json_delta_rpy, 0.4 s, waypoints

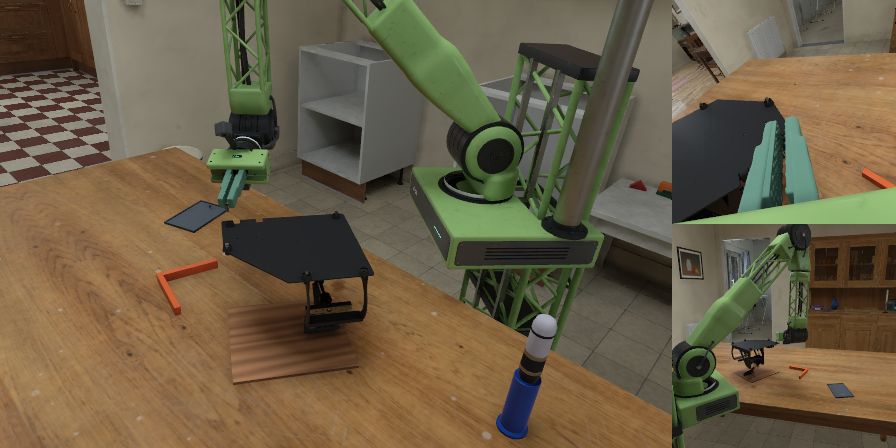R 616 227 233, 17 94 -28, 98 -20 -8, 6. Base. Camera 520 1033 643, -11 -87 -48, -99 10 5

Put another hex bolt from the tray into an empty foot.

{"arm": {"position": {"x": -6.2, "y": 19.2, "z": -6.6}, "rotation": {"roll": 5.1, "pitch": -4.1, "yaw": 0.4}, "grip": 0.00}}
